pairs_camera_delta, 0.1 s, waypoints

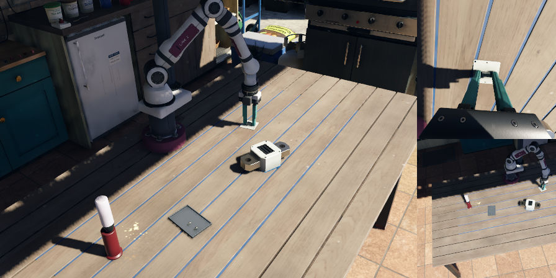R 169 -71 1611, 4 83 56, 91 20 -37, 27. Camera 860, -4 -83 -56

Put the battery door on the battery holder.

grip=-27
